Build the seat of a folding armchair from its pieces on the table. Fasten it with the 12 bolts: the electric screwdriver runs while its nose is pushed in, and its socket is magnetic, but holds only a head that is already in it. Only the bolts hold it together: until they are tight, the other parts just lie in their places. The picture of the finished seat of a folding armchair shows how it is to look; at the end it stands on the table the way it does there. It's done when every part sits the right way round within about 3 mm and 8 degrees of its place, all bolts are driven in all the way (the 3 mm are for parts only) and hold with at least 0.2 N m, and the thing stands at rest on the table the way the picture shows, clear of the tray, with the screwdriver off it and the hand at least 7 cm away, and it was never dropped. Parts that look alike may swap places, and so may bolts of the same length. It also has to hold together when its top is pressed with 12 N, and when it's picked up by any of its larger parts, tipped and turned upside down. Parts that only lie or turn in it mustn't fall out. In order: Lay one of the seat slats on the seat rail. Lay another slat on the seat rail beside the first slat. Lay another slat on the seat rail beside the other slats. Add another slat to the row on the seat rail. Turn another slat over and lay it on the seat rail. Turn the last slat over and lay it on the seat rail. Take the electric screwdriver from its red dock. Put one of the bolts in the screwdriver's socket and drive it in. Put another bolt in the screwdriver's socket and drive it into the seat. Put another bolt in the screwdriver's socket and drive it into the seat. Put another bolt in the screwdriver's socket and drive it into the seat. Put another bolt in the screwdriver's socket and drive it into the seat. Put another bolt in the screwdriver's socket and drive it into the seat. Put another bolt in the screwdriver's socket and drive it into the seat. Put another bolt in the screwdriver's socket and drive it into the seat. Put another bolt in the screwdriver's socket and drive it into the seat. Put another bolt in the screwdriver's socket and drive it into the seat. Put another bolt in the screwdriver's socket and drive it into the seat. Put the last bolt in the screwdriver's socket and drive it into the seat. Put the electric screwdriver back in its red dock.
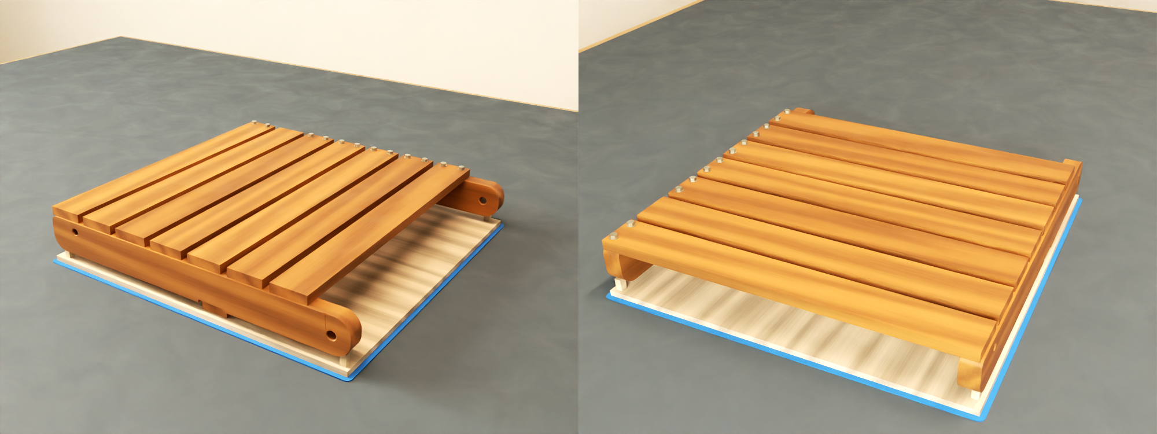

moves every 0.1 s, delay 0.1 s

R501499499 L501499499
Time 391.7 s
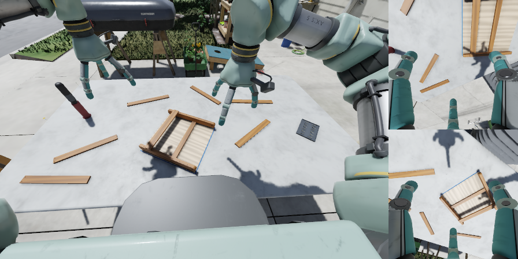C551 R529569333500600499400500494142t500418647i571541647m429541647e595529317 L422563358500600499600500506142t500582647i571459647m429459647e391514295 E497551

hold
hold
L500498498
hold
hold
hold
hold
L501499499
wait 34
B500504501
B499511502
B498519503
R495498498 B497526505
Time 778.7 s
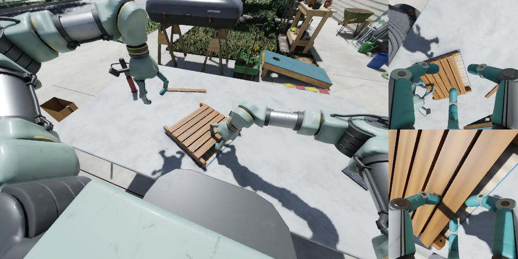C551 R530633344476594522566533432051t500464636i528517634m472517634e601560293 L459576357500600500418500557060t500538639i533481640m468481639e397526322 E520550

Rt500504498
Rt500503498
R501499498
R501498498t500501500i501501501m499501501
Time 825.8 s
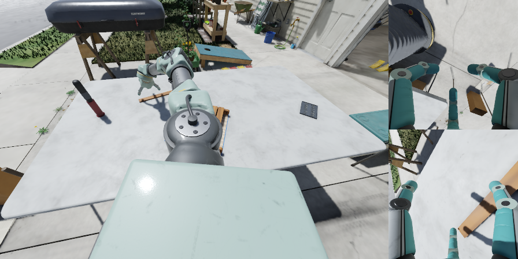C550 R418626453470571563532570436142t500418647i571541647m429541647e485554375 L389577158500600500467500406060t500538639i533481640m468481639e438527106 E415550

hold
hold
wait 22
R501498499
R500500501
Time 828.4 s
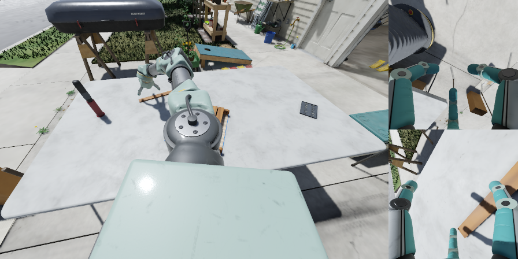C550 R418626453470571564532570436142t500418647i571541647m429541647e485554375 L389577158500600500467500406060t500538639i533481640m468481639e438527106 E415550

R499502504
R497506509500499501500
R496507512
R496508512
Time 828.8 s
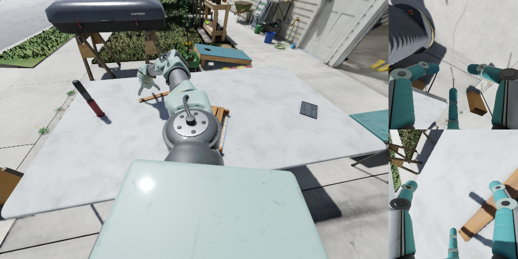C550 R417628456469571563532570436142t500418647i571541647m429541647e482556374 L389577158500600500467500406060t500538639i533481640m468481639e438527106 E415550

R497508509
R499508505
R500506501
R501503499
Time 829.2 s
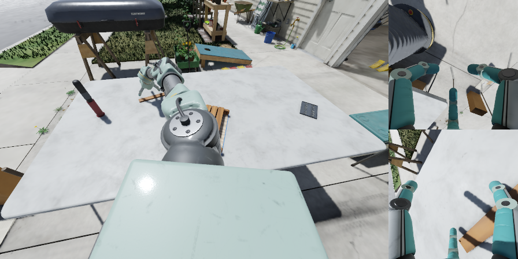C550 R415632459469571563532570436142t500418647i571541647m429541647e475561372 L389577158500600500467500406060t500538639i533481640m468481639e438527106 E415550

R502501498
hold
hold
hold
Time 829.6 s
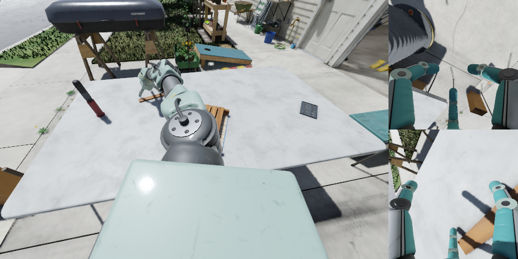C550 R415634459469571563532570437142t500418647i571541647m429541647e474563371 L389577158500600500467500406060t500538639i533481640m468481639e438527106 E415550

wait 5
R501498499
R501499499
R501501498
R501502498
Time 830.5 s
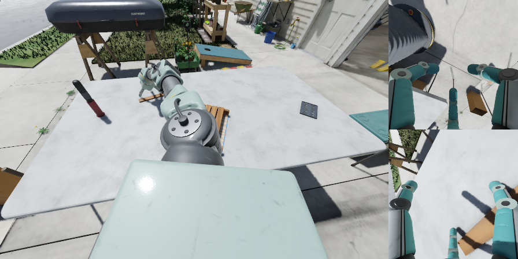C550 R415634460469571563532570437142t500418647i571541647m429541647e473563371 L389577158500600500467500406060t500538639i533481640m468481639e438527106 E415550

R502502498
R502501498
R501501498
R501501498
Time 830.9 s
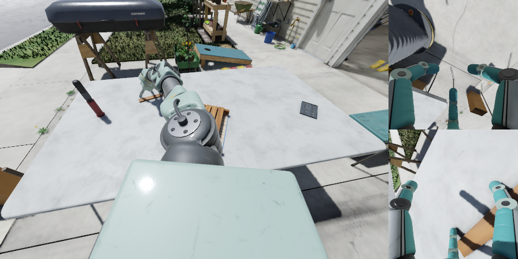C550 R416635459469571563532570437142t500418647i571541647m429541647e473564371 L389577158500600500467500406060t500538639i533481640m468481639e438527106 E415550

R501502498
R501498499
R501497499m500501500
hold
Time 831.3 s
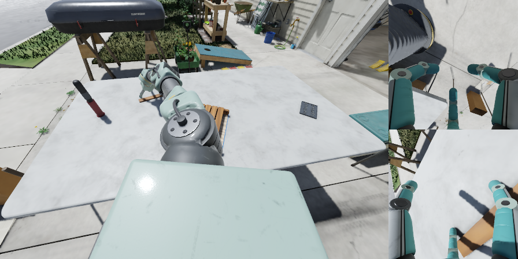C550 R415635460469571563532570436142t500418647i571540647m429540647e472565371 L389577158500600500467500406060t500538639i533481640m468481639e438527107 E415550

hold
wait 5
Ri500501499
R501498497
R502499496
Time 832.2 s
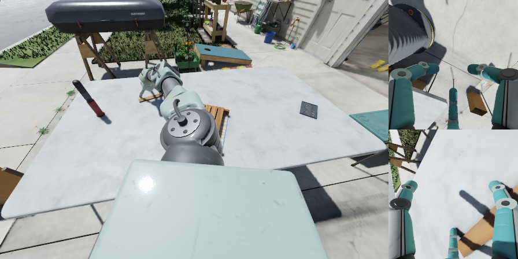C550 R416635459469571563532570437142t500418647i571541647m429541647e473565371 L389577158500600500467500406060t500538639i533481640m468481639e438527106 E415550

R503499494
R504499492i501501500
R506499488499500500500
R508499485498500499500
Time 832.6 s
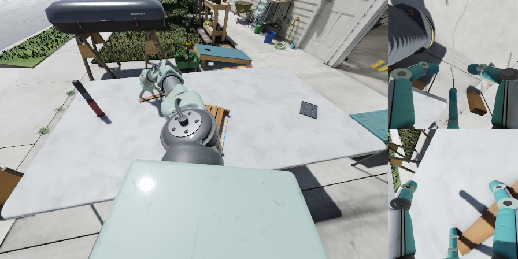C550 R416636458469571563532571437142t500418647i571540646m429540647e475563372 L389577158500600500467500406060t500538639i533481640m468481639e438527106 E415550

R511500479497500499500
R514499474496500498500m500502499
R516499470495500498500
R516499469495500497500i500503500
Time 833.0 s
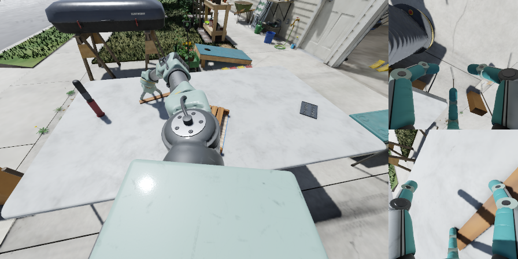C550 R420636451470573561533568434142t500418647i571540647m429540647e483557374 L389577158500600500467500406060t500538639i533481640m468481639e438527106 E415550

R515499470494500497500
R515500470494500497500
R515500471495500497500
R514500473495500498500i499502499
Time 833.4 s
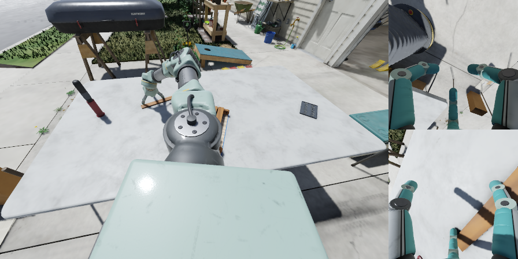C550 R425636440473579555535562430142t500418647i572541647m429541646e494554376 L389577158500600500467500406060t500538639i533481640m468481639e438527106 E415550

R512499478496500498500m500501500
R509499485497500499500
R504499491
R502499496499500500500m500500501
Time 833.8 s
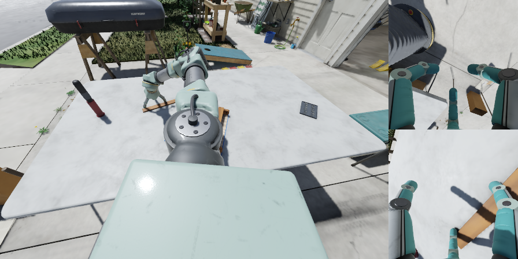C550 R430637432475582551537557427142t500418647i570542646m429541646e501554376 L389577158500600500467500406060t500538639i533481640m468481639e438527107 E415550

hold
hold
Ri501501500
hold
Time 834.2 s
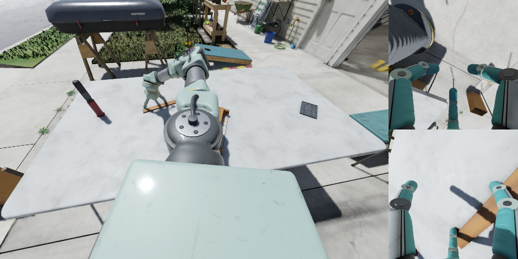C550 R430637431475583551537556426142t500418647i571541646m429541647e502554376 L389577158500600500467500406060t500538639i533481640m468481639e438527107 E415550

Rm500500499
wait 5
R500498500
R500497501
R499496502
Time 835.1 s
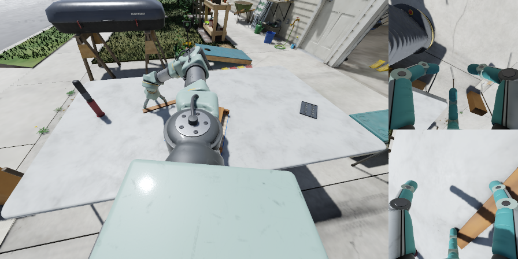C550 R430637431475583551537556426142t500418647i571541647m429541646e501554376 L389577158500600500467500406060t500538639i533481640m468481639e438527107 E415550

R499495502i500499500
R499493502
R500491501
R501489501
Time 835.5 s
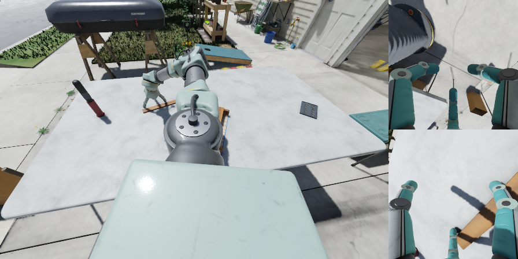C550 R430636432475583551537556426142t500418647i571541647m429541646e501554376 L389577158500600500467500406060t500538639i533481640m468481639e438527106 E415550

R500488501
R499485503
R499479504
R499475505
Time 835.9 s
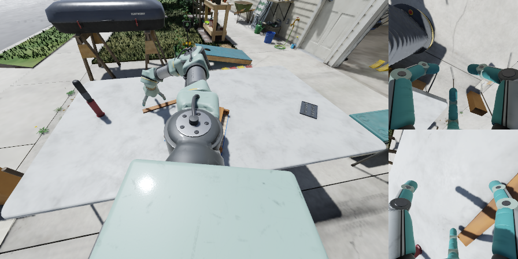C550 R429632433475583551537556426142t500418647i571541647m429541646e502553376 L389577158500600500467500406060t500538639i533481640m468481639e438527106 E415550

R500476503
R500482502
R500489500
hold
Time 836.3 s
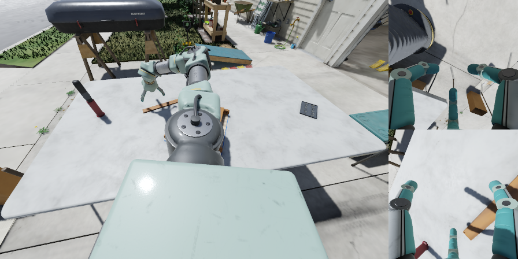C550 R429624434475583550537556426142t500418647i571541647m429541646e504553376 L389577158500600500467500406060t500538639i533481640m468481639e438527106 E415550

hold
hold
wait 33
B499499500
B490496500
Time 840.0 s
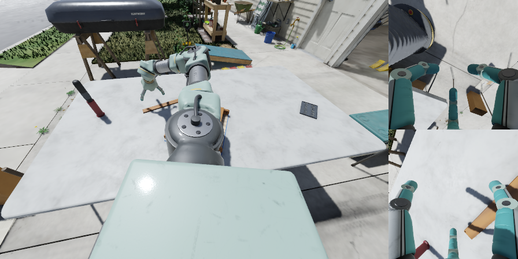C550 R429623434475583551537556426142t500418647i571541647m429541646e504553376 L389577158500600500467500406060t500538639i533481640m468481639e438527106 E415550

B475491499
B462487499
B455484499
B456484498
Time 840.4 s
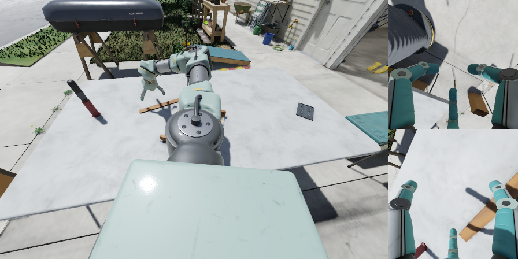C550 R430623435476583551538556426142t500418647i571541647m429541646e511553378 L390578158501600500467500406060t500538639i533481640m468481639e444526107 E415550

B466487498
B482493499
hold
hold
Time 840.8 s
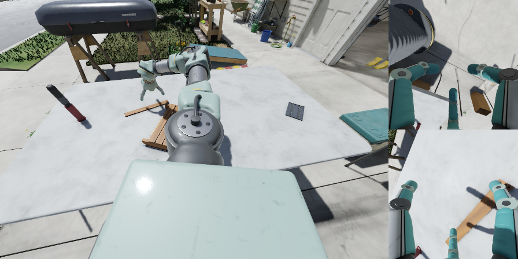C551 R427623434474583550537556426142t500418647i571541647m429541646e500553375 L388576157499600500467499406060t500538639i533481640m468481639e434527105 E415550

hold
hold
hold
hold
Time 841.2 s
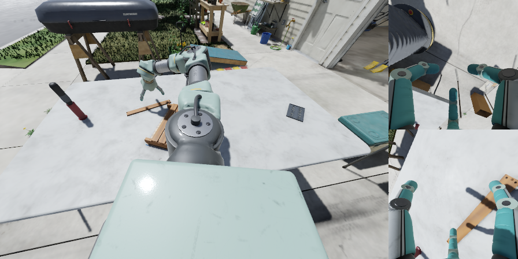C550 R429623435475583551537556426142t500418647i571541647m429541646e506553377 L389578158500600500467500406060t500538639i533481640m468481639e439527107 E415550

hold
hold
hold
hold
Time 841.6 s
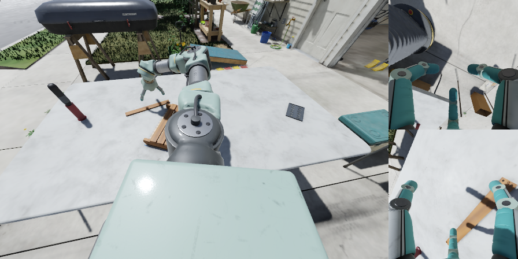C550 R428623434475583550537556426142t500418647i571541647m429541646e504553376 L389577158500600500467500406060t500538639i533481640m468481639e438527106 E415550

hold
hold
L501499499
hold
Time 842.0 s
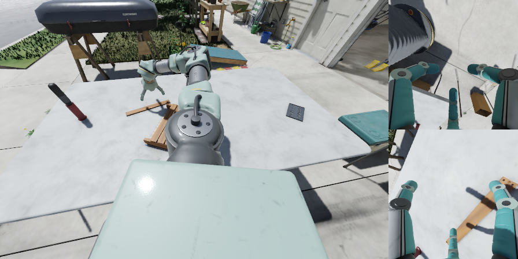C550 R429623434475583551537556426142t500418647i571541647m429541646e504553376 L389577158500600500467500406060t500538639i533481640m468481639e438527106 E415550

hold
hold
hold
hold
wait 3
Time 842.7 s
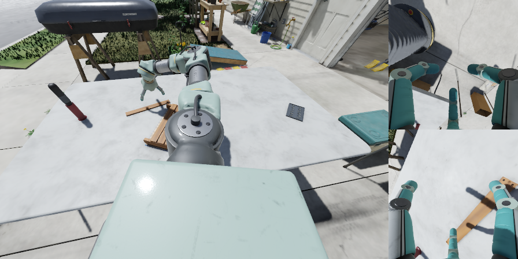C550 R429623434475583551537556426142t500418647i571541647m429541646e504553376 L389577158500600500467500406060t500538639i533481640m468481639e438527106 E415550

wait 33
R500496499
R500490499
R503485499499500499500t500506500i495497500m506497500
R510486498494500497500t500509501i495497501m505497501
R518492496488500494500t500504501i494497502m507496502
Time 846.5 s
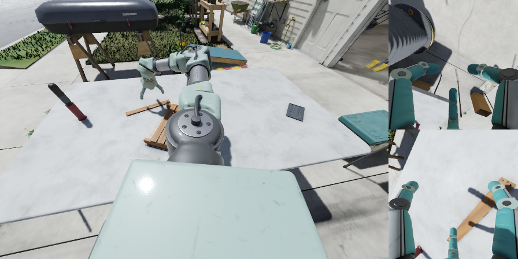C550 R429621434475583550537556426142t500420647i570540647m431540646e505552376 L389577158500600500467500406060t500538639i533481640m468481639e438527106 E415550

R525503495482500491500t500507502i490494503m511494503
R529511493479499489500t500504501i492495502m508495502
R531515493477499488500t500507501i491495502m509495502
R531514493477500488500t500502500i497498500m503498500
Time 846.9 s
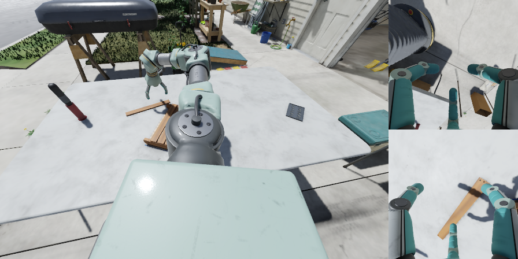C550 R439622432486595528543531416121t500429649i559534650m442533649e504552376 L389577158500600500467500406060t500538639i533481640m468481639e438527106 E415550

R527514494478500489500t500505500i494497500m506497500
R521516494481500491500t500505500i494497500m506497500
R510521494489499494500t500507499i493496499m506496499
R500523494t500506499i494496499m506496499
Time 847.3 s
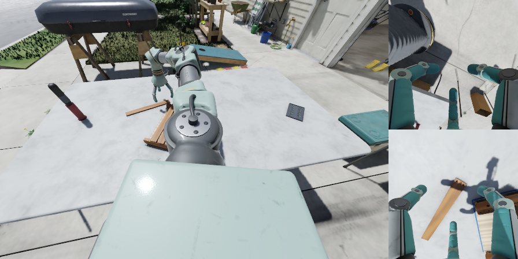C550 R448629429499600501545501411106t500436649i552530650m449530649e494553376 L389577158500600500467500406060t500538639i533481640m468481639e438527106 E415550

R496519495t500506499i494496499m506496499
R497512496t500508499i494496498m507496498
Rt500509499i493496498m508496498
R500500498t500510499i491495498m509495498
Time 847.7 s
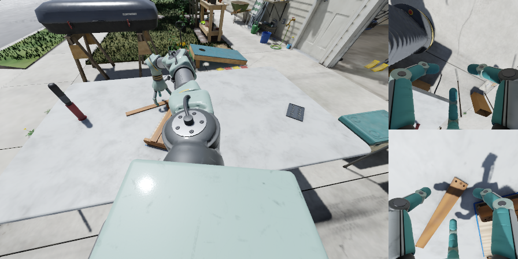C550 R447636428501600500546499411087t500445648i544525648m457525648e488555375 L389577158500600500467500406060t500538639i533481640m468481639e438527106 E415550

Rt500511498i490495498m509495498
Rt500512498i489494498m510494498
Rt500511498i490494498m510494498
Rt500509499i492495498m508495497
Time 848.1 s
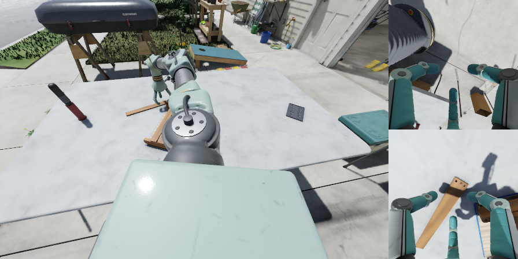C550 R447636428501600500546500411060t500459645i532518645m468518645e488555375 L389577158500600500467500406060t500538639i533481640m468481639e438527106 E415550

Rt500506499i495497498
Rt500503499
Ri499499499m501500499
Rt500501499i499500499m501500499
Rm501500499
Rt500500499i500500499m500500499
Rt500500499i500500499m500500499
Rm500500499
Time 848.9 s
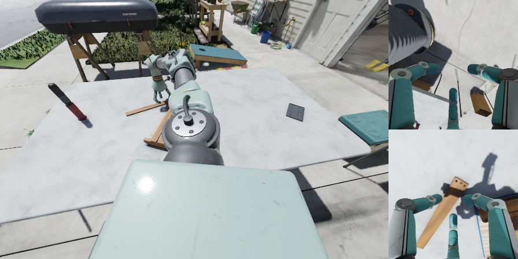C550 R447636428501600500546500411044t500467643i525514642m476514641e488555375 L389577158500600500467500406060t500538639i533481640m468481639e438527106 E415550

Rt500501499i500500499m500500499
Rt500501499m500500499
Rt500501499i500500499m500500499
Rt500500499i500500499
Rt500501498i499499498m501499498
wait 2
Rt500500499i500500499m500500499
Rt500492500i509506500m490506501
Rm490506502
hold
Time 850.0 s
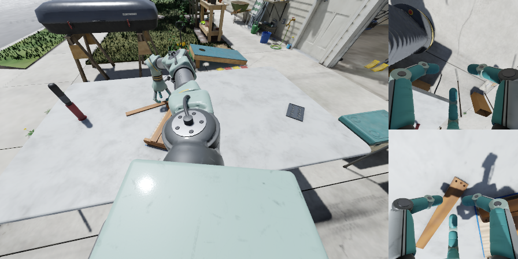C550 R447636428501600500546500411044t500468639i525515639m475514638e488555375 L389577158500600500467500406060t500538639i533481640m468481639e438527106 E415550

R498498497t500499499
R494498495t500499500
R487499491t500501500
R479501488t500501500
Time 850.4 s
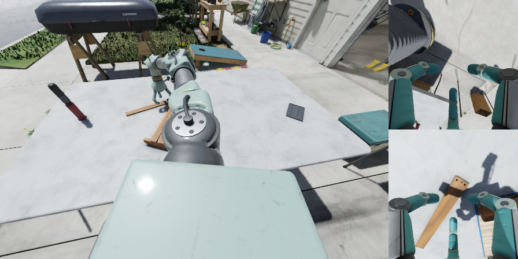C550 R446636427501600500546500411060t500462639i532519639m467519640e488555375 L389577158500600500467500406060t500538639i533481640m468481639e438527106 E415550

R472502483t500501500
R467503480t500499500
R466503479t500499500
R467502480
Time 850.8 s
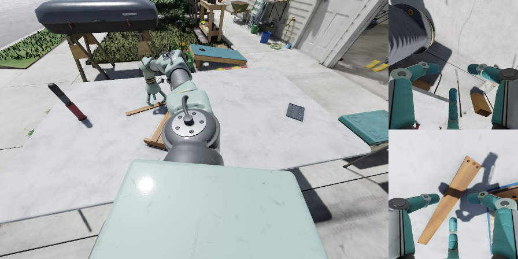C550 R438637423501600500546500411059t500463639i532519639m467519640e482556374 L389577158500600500467500406060t500538639i533481640m468481639e438527106 E415550

R475503484
R485505489
R495505495
R499504497
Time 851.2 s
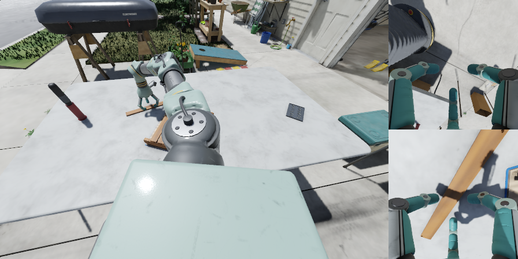C550 R426640416501600500546500411060t500462639i532519639m467519640e476557373 L389577158500600500467500406060t500538639i533481640m468481639e438527106 E415550

R501502499
hold
hold
hold
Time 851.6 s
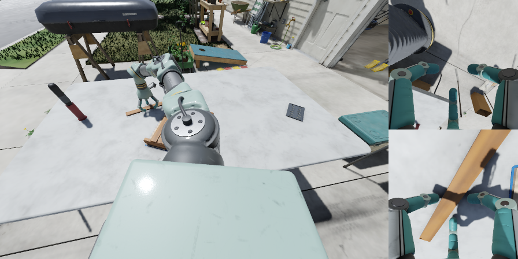C550 R425641416501600500546500411060t500462639i532519639m467519640e475558372 L389577158500600500467500406060t500538639i533481640m468481639e438527106 E415550

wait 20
R501500499
hold
R501501499
R501501499
R501501498
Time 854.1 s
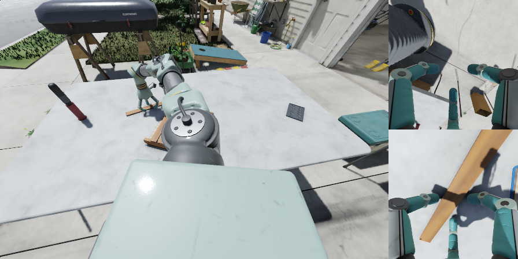C550 R425642416501600500546500411060t500462639i532519639m467519640e475559372 L389577158500600500467500406060t500538639i533481640m468481639e438527106 E415550

R501501498
R501501498
R500501499
R500501499
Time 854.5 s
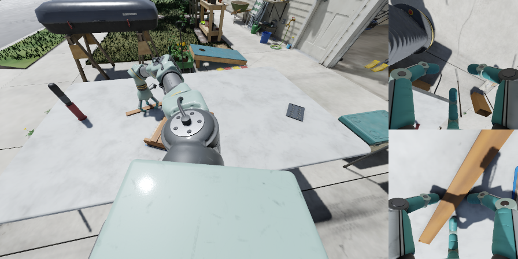C550 R425643416501600500546500411060t500462639i532519639m467519640e474559372 L389577158500600500467500406060t500538639i533481640m468481639e438527106 E415550

R500501499500499500500
R501498499500500500500
R501498499500500500500
hold
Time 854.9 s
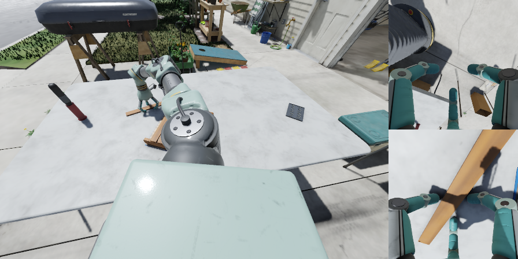C550 R425644416501600500546500411060t500462639i532519639m467519639e474560372 L389577158500600500467500406060t500538639i533481640m468481639e438527107 E415550

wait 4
Rm500499500
hold
Ri499499499m501499499
R500499498t500502499i499499500m501499500
R500501498t500504499i496497499m505498499
R501502498t500507498i492495498m508496498
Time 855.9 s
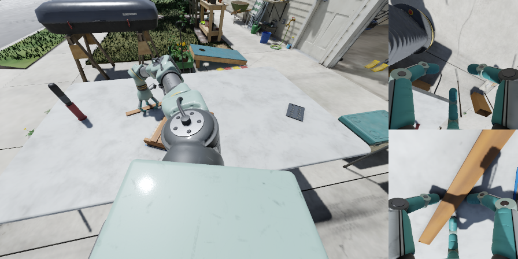C550 R425644416501600500546500411058t500463639i532519639m468518639e474559372 L389577158500600500467500406060t500538639i533481640m468481639e438527106 E415550

R502502499t500507498i491495497m509495497
R501503499
R501503499t500503499i497498498
R501504499t500503499i498498498m502498498
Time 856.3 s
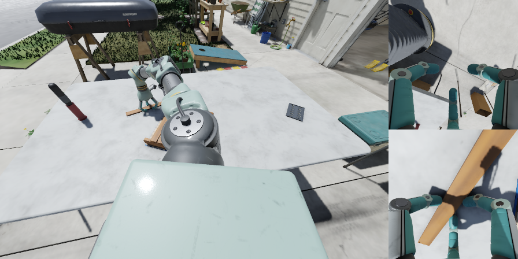C550 R425644416500600500546500411042t500468637i523515636m476515637e474560372 L389577158500600500467500406060t500538639i533481640m468481639e438527107 E415550

R502504498t500506496i496497493m504497493
R502504498t500510494i493495493m507495493
hold
R502499498i496495497m504495497
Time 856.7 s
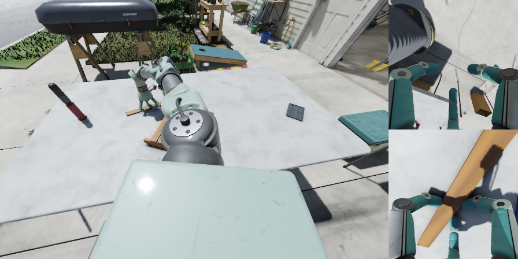C550 R425645416500600501546500411037t500470633i520514631m480514632e473561372 L389577158500600500467500406060t500538639i533481640m468481639e438527107 E415550

R502496498i497495498
R501492498
R501487498
R501482498
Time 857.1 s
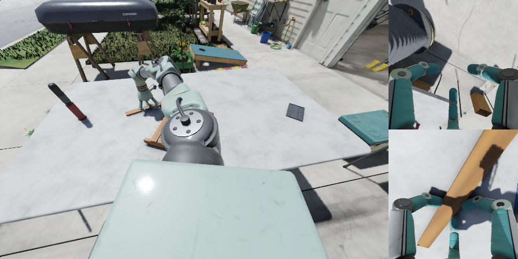C550 R425644415501600500546500411037t500470633i520515631m480515631e474560372 L389577158500600500467500406060t500538639i533481640m468481639e438527106 E415550

R502478498
R501481498
R501488498
hold
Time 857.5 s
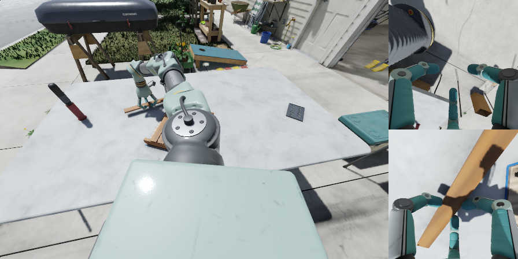C550 R425638415501600500546500411037t500470633i520515631m480515631e476557373 L389577158500600500467500406060t500538639i533481640m468481639e438527106 E415550

hold
hold
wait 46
R501493499
R501486500
